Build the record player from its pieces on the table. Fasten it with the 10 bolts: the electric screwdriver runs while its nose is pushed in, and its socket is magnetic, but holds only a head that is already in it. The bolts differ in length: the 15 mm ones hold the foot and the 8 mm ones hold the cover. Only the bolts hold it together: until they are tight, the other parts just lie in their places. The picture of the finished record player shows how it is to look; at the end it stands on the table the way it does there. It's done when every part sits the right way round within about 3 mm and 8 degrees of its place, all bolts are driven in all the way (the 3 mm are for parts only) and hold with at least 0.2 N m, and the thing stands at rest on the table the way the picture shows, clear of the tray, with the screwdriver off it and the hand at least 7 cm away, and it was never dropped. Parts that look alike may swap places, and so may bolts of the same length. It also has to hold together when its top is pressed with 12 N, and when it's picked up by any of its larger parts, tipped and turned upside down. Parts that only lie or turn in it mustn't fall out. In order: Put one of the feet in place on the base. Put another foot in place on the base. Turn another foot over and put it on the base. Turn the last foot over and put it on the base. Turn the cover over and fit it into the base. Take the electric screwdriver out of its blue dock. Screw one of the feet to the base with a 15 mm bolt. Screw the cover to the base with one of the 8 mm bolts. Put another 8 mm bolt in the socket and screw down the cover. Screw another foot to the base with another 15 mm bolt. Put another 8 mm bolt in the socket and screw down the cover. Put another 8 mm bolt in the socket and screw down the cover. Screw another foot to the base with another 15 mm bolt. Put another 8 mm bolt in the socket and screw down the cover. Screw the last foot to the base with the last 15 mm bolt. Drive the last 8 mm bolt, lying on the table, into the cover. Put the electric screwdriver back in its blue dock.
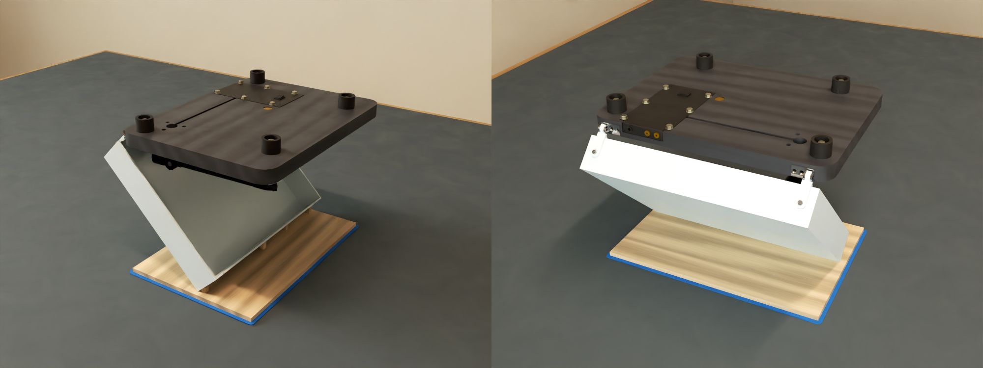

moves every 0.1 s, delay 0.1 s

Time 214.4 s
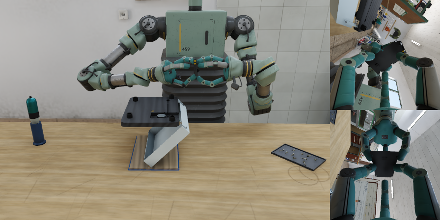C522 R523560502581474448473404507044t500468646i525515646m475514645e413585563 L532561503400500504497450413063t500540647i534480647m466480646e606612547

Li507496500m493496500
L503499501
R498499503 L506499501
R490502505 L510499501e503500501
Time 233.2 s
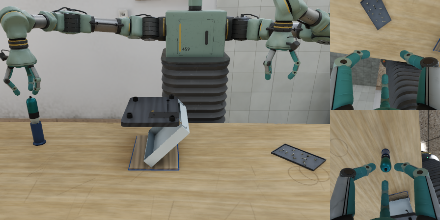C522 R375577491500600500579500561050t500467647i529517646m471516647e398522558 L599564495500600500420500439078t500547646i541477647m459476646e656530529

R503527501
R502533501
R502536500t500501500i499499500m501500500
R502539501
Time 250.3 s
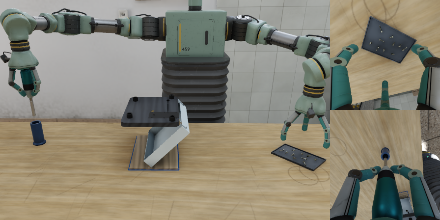C522 R377577491500600500579500561023t500482646i519512646m485510646e398523558 L619612465500600500401500486123t500569647i560465647m440466647e653550528

Rt501523487 L497504493500477500500t500495500i491505500m509505500
Rt501523487 L497504494500477500500t500495500i490506500m509506500
Rt501523487 L498504494500477500500t500494500i490506500m509506500
Rt501523487 L498504495499477501500t500493500i490506500m510506500
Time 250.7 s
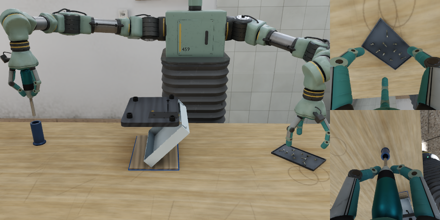C522 R377577491500600500579500561023t500482646i519512646m485510646e398523558 L618614462500600501409500459101t500562647i549472647m451472647e650552525

Rt501523487 L499505495499477500500t500492500i490506500m510506500
Rt501523487 L499505495499477500500t500492500i490506497m510506498
Rt501523487 L498506495500478500500t500492500i490506492m510506493
Rt501523487 L497511494500479500500t500491500i490506489m511506489
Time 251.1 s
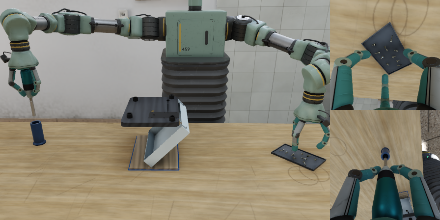C522 R377577491500600500579500561023t500482646i519512646m485510646e398523558 L617616460500600500423500436075t500553647i536479644m463479645e648554524

Rt501523487 L497518493500481500500t500491500i490506489m511506488e485518494
Rt501523487 L498522494500483500500t500488494i490506493m510505492
Rt501523487 L499523497500486500500t500488489i491505496m509505496
Rt501523487m531484477 L500516500499490500500t500488487i492505499m508505499
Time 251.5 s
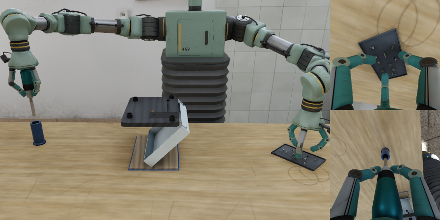C522 R377577491500600500579500561023t500482646i519512646m485510646e398523558 L616623458500600501439500421047t500538642i524486633m476486633e644560523

Rt501523487 Lt500489491i489506499m511507499
Rt501523487 Lt500491496i490505500m510506500
Rt501523487 L502499501t500493499i495503500m505503500
Rt501523487 Lt500495500i496502500m504502500
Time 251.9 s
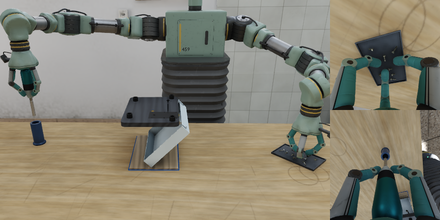C522 R377577491500600500579500561023t500481646i519512646m484509646e398523558 L616625458500600500443500418023t500526633i514492633m486492633e644562523

Rt501523487 Lt500496500
Rt501523487 Lt500493500
Rt501523487
Rt501523487 Lt500494500
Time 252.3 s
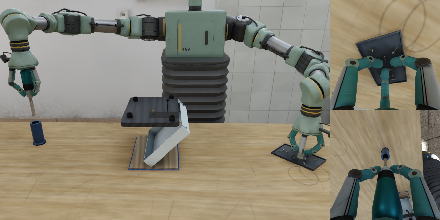C522 R377577491500600500579500561023t500481646i519512646m484509646e398523558 L616625458500600500442500418016t500519633i512493633m488493633e644562523

Rt501523487 Lt500495500
Rt501523487i466479473 Lt500498498i497502498m503501498
Rt501523488m531485477 Lt500498498i496502497m504502497
Rt501523487i467480474 Lt500499500i501500500m499500500
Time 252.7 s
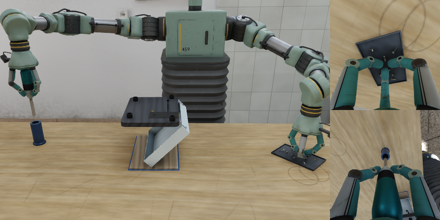C522 R377577491500600500579500561023t500481646i519512646m485510646e398523558 L616625458500600500442500418009t500515631i509494631m491494631e644562523

Rt501523487 Lm498499501
Rt501523487 Lt500499501
Rt502523487i466480473
Rt502523487
Rt502523487i466480474
Rt502523487
